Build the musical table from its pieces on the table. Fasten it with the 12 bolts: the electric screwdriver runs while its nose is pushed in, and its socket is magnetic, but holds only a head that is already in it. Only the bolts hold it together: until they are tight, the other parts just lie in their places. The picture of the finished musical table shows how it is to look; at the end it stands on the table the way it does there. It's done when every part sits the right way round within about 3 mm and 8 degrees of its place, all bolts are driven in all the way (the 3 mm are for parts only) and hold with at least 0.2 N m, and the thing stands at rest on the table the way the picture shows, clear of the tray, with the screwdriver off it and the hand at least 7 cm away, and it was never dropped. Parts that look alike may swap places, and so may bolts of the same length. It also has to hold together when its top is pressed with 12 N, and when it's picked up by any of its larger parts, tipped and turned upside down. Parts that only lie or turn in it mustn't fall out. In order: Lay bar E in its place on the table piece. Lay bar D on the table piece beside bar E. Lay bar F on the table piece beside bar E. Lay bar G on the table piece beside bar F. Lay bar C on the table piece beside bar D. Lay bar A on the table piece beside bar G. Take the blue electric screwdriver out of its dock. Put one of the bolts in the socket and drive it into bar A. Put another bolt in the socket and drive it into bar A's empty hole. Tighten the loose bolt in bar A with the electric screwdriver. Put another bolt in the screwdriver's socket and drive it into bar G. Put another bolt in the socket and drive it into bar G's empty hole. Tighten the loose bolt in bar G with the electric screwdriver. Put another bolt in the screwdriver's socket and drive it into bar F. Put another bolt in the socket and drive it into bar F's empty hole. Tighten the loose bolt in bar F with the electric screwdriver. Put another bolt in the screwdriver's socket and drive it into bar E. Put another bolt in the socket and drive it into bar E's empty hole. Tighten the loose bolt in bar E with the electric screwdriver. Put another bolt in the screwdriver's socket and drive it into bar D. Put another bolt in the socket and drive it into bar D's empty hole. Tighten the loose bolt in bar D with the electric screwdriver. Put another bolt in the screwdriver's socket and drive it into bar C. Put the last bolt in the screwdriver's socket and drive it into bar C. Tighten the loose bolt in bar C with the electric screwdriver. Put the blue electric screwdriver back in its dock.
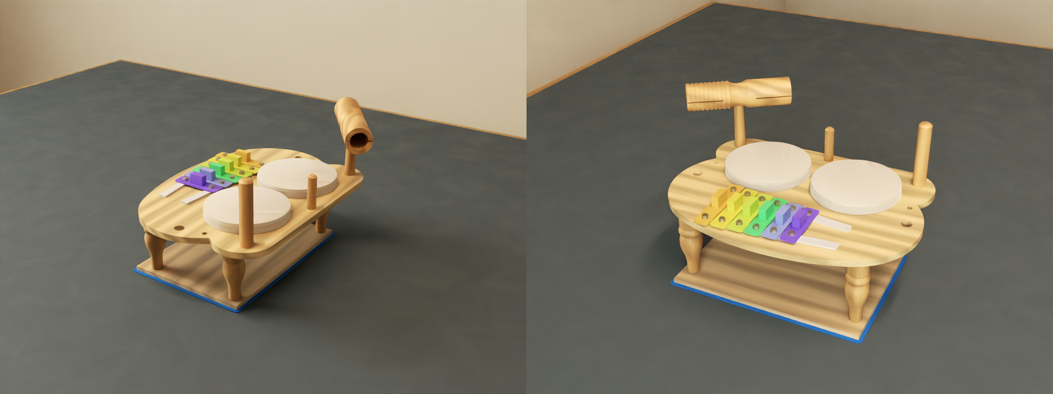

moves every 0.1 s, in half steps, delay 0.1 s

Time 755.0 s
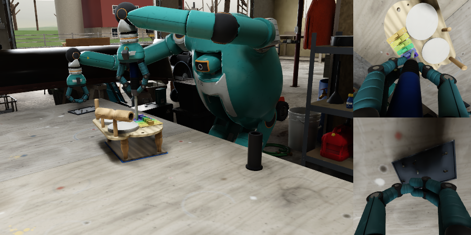C516 R377586634500600500590500544000t500495628i512503629m488504630e440542673 L464548509505600501401504514017t500517645i512482646m488485647e534502495

R497502486500556500500 L500508500
R498504490500556500500
R500506492500554500500 Lm500517493
R499508496500552500500
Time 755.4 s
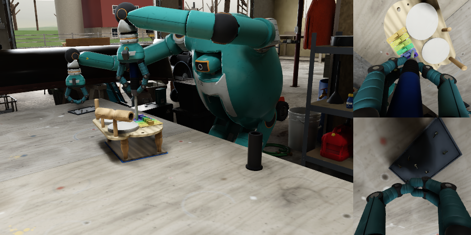C516 R377587632499600500600501503000t500495628i512503629m488504630e439543671 L464548509504600501401504514017t500517645i512482646m488485647e534502495

R500510498500546500500e502500498 L502508500
R500508498500534500500
R498504498500520500500
L500510500
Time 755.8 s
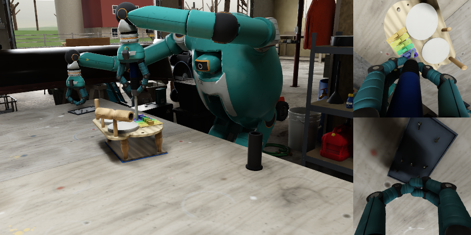C516 R377589632499600500597501477000t500495628i512503629m488504630e440543671 L464548510504600501401504514017t500518645i512482646m488485647e534502495

hold
R500500498500500500500 L500504500
L500500500
R500500500 L500498500
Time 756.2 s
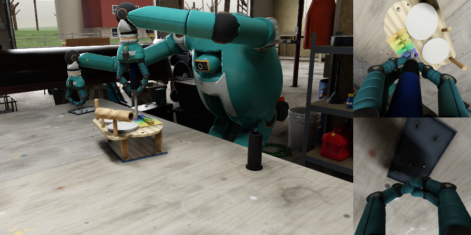C516 R377589631499600500597500476000t500495628i512503629m488504630e439543670 L464548510504600501401504514017t500518645i512482646m488485647e534502496

L500498500
hold
hold
hold
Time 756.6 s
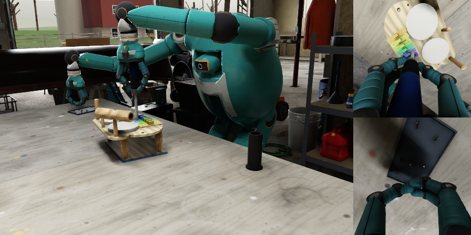C516 R377589631499600500597500476000t500495628i512503629m488504630e439543671 L464547509505600501401504514017t500518645i512482646m488485647e534501496

hold
hold
hold
hold
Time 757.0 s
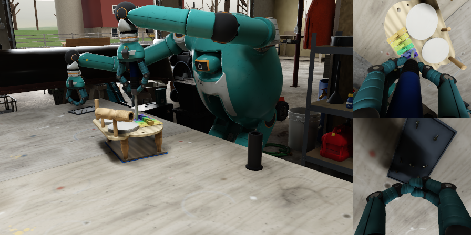C516 R377589631499600500597500476000t500495628i512503629m488504630e439543671 L464547509505600501401504514017t500518645i512482646m488485647e534501496

hold
hold
hold
hold
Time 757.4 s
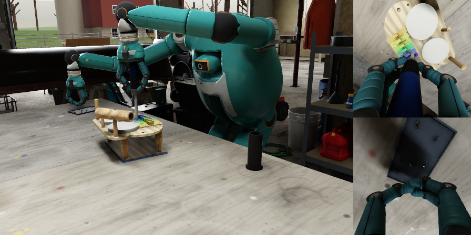C516 R377589631499600500597500476000t500495628i512503629m488504630e439543671 L464547509505600501401504514017t500518645i512482646m488485647e534501496

hold
hold
hold
hold
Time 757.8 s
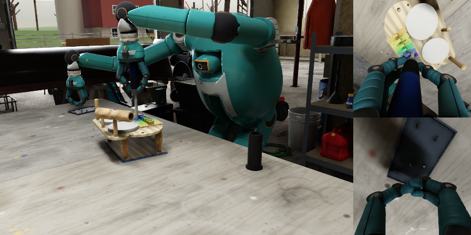C516 R377589631499600500597500476000t500495628i512503629m488504630e439543670 L464547509505600501401504514017t500518645i512482646m488485647e534501496

hold
hold
hold
hold
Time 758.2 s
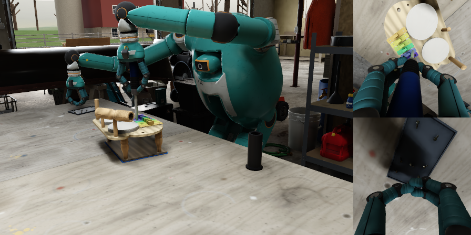C516 R377589631499600500597500476000t500495628i512503629m488504630e439543670 L464547509505600501401504514017t500518645i512482646m488485647e534501496

hold
hold
hold
hold
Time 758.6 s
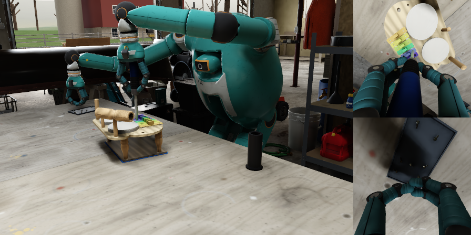C516 R377589631499600500597500476000t500495628i512503629m488504630e439543670 L464547509505600501401504514017t500518645i512482646m488485647e534501496

hold
hold
hold
hold
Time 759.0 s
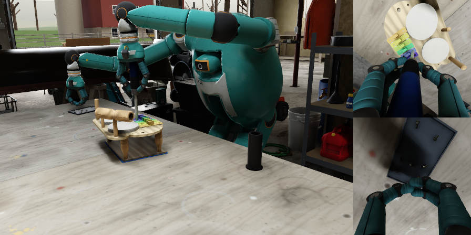C516 R377589631499600500597500476000t500495628i512503629m488504630e439543670 L464547509505600501401504514017t500518645i512482646m488485647e534501496

hold
hold
hold
hold
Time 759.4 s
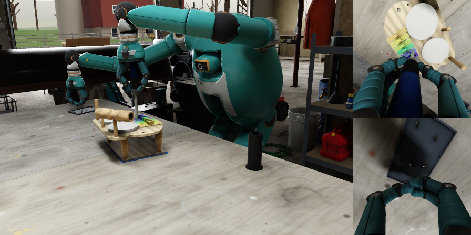C516 R377589631500600500597500476000t500495628i512503629m488504630e439543670 L464547509505600501401504514017t500518645i512482646m488485647e534501496

hold
hold
hold
hold
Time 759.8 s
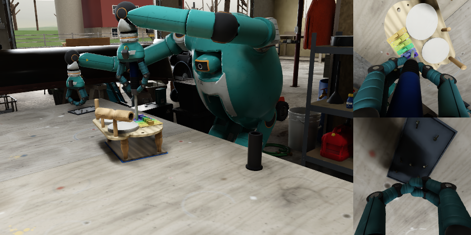C516 R377589631499600500597500476000t500495628i512503629m488504630e439543670 L464547509505600501401504514017t500518645i512482646m488485647e534501496

hold
hold
hold
hold
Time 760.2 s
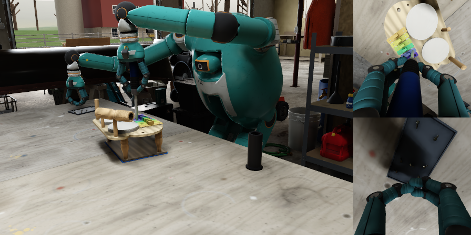C516 R377589631499600500597500476000t500495628i512503629m488504630e439543670 L464547509505600501401504514017t500518645i512482646m488485647e534501496

hold
hold
hold
hold
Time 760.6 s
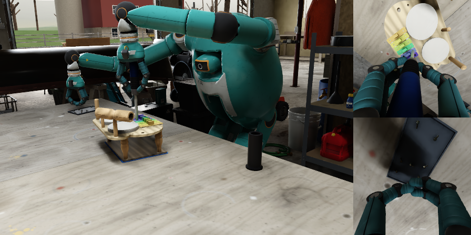C516 R377589631499600500597500476000t500495628i512503629m488504630e439543670 L464547509505600501401504514017t500518645i512482646m488485647e534501496

hold
hold
hold
hold
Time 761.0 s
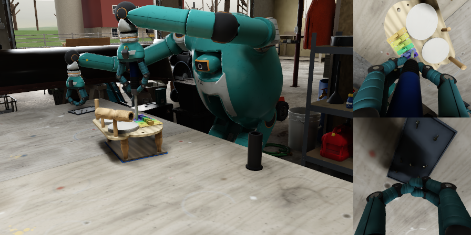C516 R377589631499600500597500476000t500495628i512503629m488504630e439543670 L464547509505600501401504514017t500518645i512482646m488485647e534501496

hold
hold
hold
hold
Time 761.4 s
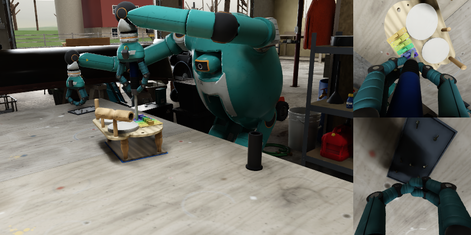C516 R377589631500600500597500476000t500495628i512503629m488504630e439543670 L464547509505600501401504514017t500518645i512482646m488485647e534501496

hold
hold
hold
hold
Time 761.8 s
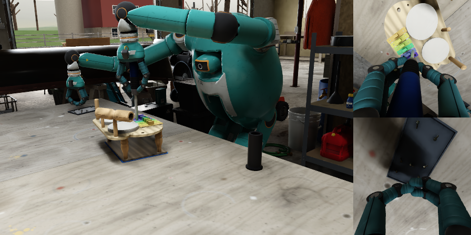C516 R377589631500600500597500476000t500495628i512503629m488504630e439543670 L464547509505600501401504514017t500518645i512482646m488485647e534501496

hold
hold
hold
hold
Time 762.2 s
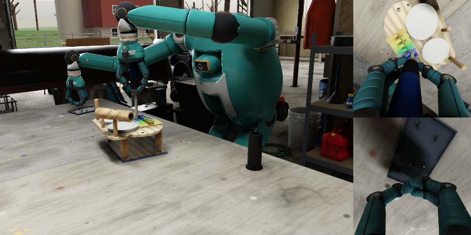C516 R377589631500600500597500476000t500495628i512503629m488504630e439543670 L464547509505600501401504514017t500518645i512482646m488485647e534501496

hold
hold
hold
hold
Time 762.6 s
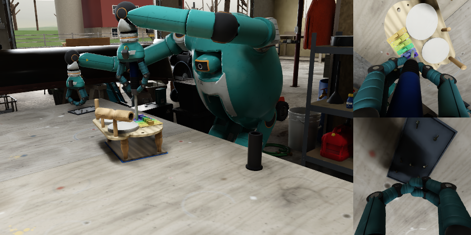C516 R377589631500600500597500476000t500495628i512503629m488504630e439543670 L464547509505600501401504514017t500518645i512482646m488485647e534501496

hold
hold
hold
hold
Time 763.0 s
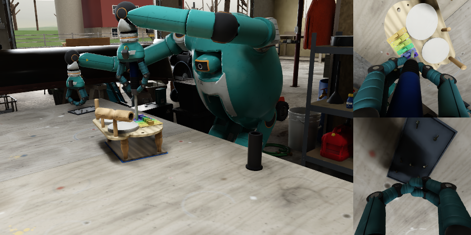C516 R377589631499600500597500476000t500495628i512503629m488504630e439543670 L464547509505600501401504514017t500518645i512482646m488485647e534501496

hold
R500502502t500501500
R503506505500498500500
R506512511
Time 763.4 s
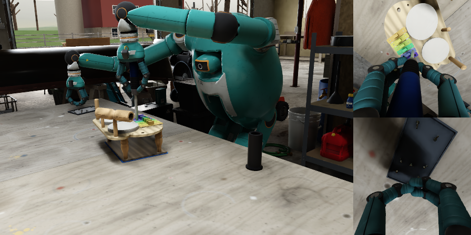C516 R377589632499600500597500477000t500495628i512503629m488504630e440543671 L464547509505600501401504514017t500518645i512482646m488485647e534501496

R508520519500496500500t500499500i500502500m500501500
R509526525500494500500t500495501i500506501m500505501
R509526523500492500500t500493501i500508501m500507501
R505524517i500507501
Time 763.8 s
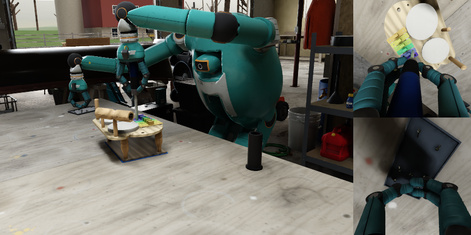C516 R379594636499600500598501481000t500491629i512507630m488508631e442546676 L464547510505600501401504514017t500518645i512482646m488485647e534501496

R502520510
R499514504
hold
R500504502
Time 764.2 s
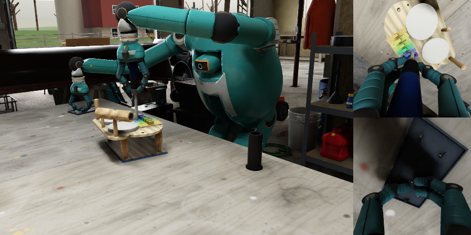C516 R379598638499600500598501482006t500488630i512511631m488511631e443547676 L464547509505600501401504514017t500518645i512482646m488485647e534501496

hold
hold
hold
Rm500501500
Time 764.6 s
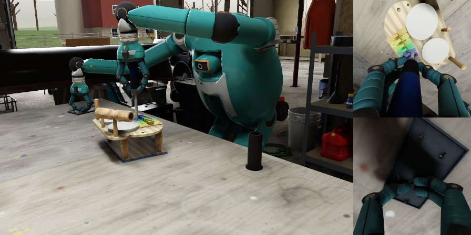C516 R379598638499600500598501482006t500488630i512511631m488511631e443547677 L464547509505600501401504514017t500518645i512482646m488485647e534501496

hold
hold
hold
hold
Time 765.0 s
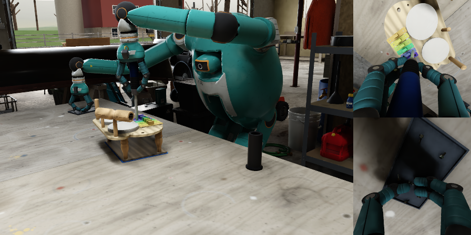C516 R379598638499600500598501481007t500488629i512511631m488511631e443547677 L464547509505600501401504514017t500518645i512482646m488485647e534501496

hold
hold
hold
Rt500503500i500497500m500497500
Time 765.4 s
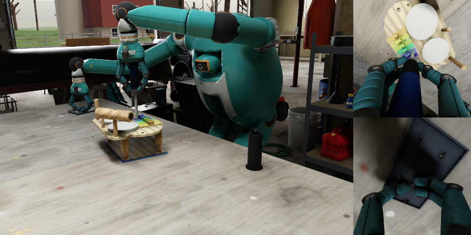C516 R379598638499600500598501481007t500488629i512511631m488511631e443547677 L464547509505600501401504514017t500518645i512482646m488485647e534501496

Rt500505500i500495500m500495500
Rt500505500
Rt500504500i500495500m500495500
Rt500500499i500499500m500499500
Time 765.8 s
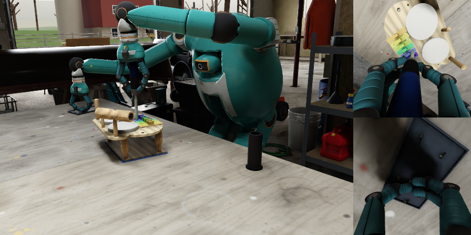C516 R379598638499600500598501482000t500493629i512506631m488506631e443547677 L464547509505600501401504514017t500518645i512482646m488485647e534501496

Rt500502499i500498499m500498499
Ri500498499m500498499
Rt500502499
hold
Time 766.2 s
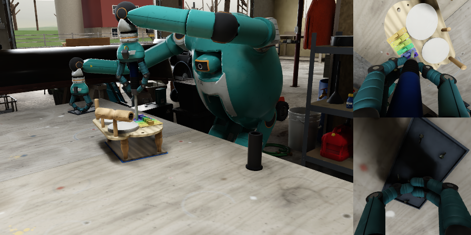C516 R379598638499600500598501482000t500494629i512505630m488505630e443547677 L464547509505600501401504514017t500518645i512482646m488485647e534501496

Rt500502499
hold
R500494500
R500488500
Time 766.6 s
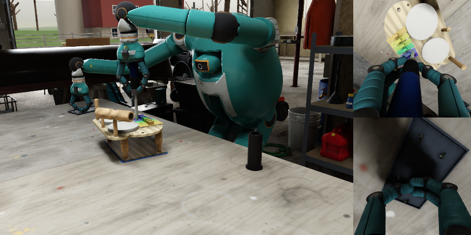C516 R379597638499600500598501482000t500494628i512504630m488505630e443547677 L464547509505600501401504514017t500518645i512482646m488485647e534501496

R500480500
R500476500m500498499
R500478500i500499499
R502482500
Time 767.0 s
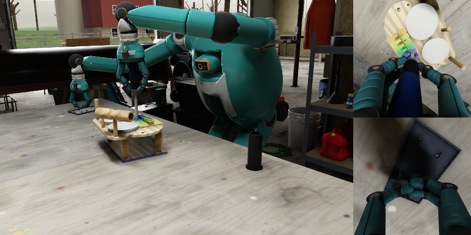C516 R379592638499600500598501481000t500494628i512504630m488504630e442545677 L464547509505600501401504514017t500518645i512482646m488485647e534501496

hold
R500496498
hold
R500500500
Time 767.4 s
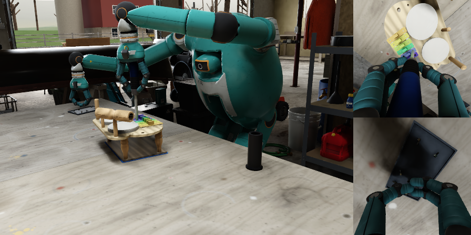C516 R379591638499600500598501481000t500495628i512505630m488504630e442544677 L464547509505600501401504514017t500518645i512482646m488485647e534501496

hold
hold
hold
hold
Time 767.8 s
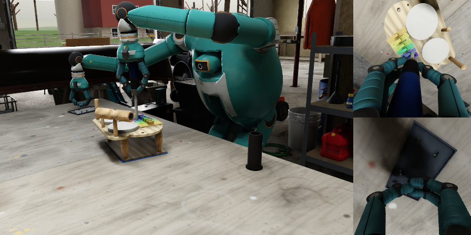C516 R379592638499600500598501481000t500495628i512505630m488504630e442544677 L464547509505600501401504514017t500518645i512482646m488485647e534501496

hold
hold
hold
hold
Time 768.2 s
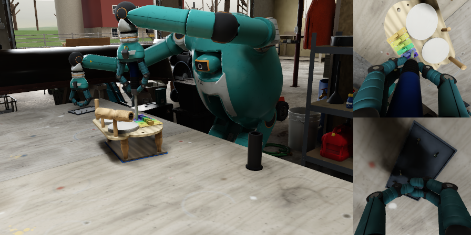C516 R379592638499600500598501481000t500495628i512505630m488504630e442544677 L464547509505600501401504514017t500518645i512482646m488485647e534501496

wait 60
R500496500500498500500 L500494500
R500488498 L498486498
R507480493497490496500 L504476501
R516476489493478495500 L513472506
